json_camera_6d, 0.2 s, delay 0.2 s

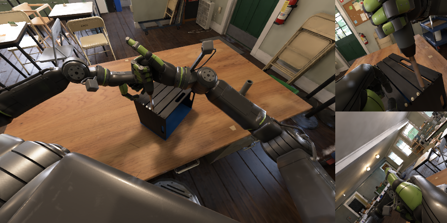R -108 -96 316, -81 42 -42, -57 -74 35, 0, tips 64 95 80, 22 34 62, 6 32 58, -11 29 54, -28 42 70. L -108 -63 510, 37 59 71, -78 61 -11, 2, tips 17 -35 107, 19 -60 108, 6 -43 74, -10 -40 66, -22 -39 60. Base. Camera 607, 0 -59 -81
{"right": {"position": [-0.108, -0.096, 0.316], "rotation": [0.170, -0.522, -0.836, -0.568, -0.745, 0.350], "gripper": 0.000, "thumb": [0.064, 0.095, 0.080], "index": [0.022, 0.034, 0.062], "middle": [0.006, 0.032, 0.058], "ring": [-0.011, 0.029, 0.054], "little": [-0.028, 0.042, 0.070]}, "left": {"position": [-0.108, -0.063, 0.510], "rotation": [0.502, 0.519, -0.692, -0.782, 0.615, -0.107], "gripper": 0.002, "thumb": [0.017, -0.035, 0.107], "index": [0.019, -0.060, 0.108], "middle": [0.006, -0.043, 0.074], "ring": [-0.010, -0.040, 0.066], "little": [-0.022, -0.039, 0.060]}, "base": [0.000, 0.000, 0.000]}

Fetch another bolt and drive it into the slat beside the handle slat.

{"right": {"position": [-0.107, -0.094, 0.318], "rotation": [0.166, -0.519, -0.838, -0.569, -0.745, 0.348], "gripper": 0.000, "thumb": [0.064, 0.095, 0.080], "index": [0.022, 0.036, 0.062], "middle": [0.005, 0.035, 0.056], "ring": [-0.012, 0.032, 0.051], "little": [-0.028, 0.042, 0.069]}, "left": {"position": [-0.108, -0.063, 0.510], "rotation": [0.502, 0.519, -0.692, -0.782, 0.615, -0.107], "gripper": 0.002, "thumb": [0.017, -0.035, 0.107], "index": [0.019, -0.060, 0.109], "middle": [0.006, -0.044, 0.074], "ring": [-0.010, -0.040, 0.066], "little": [-0.021, -0.039, 0.060]}, "base": [0.000, 0.000, 0.000]}
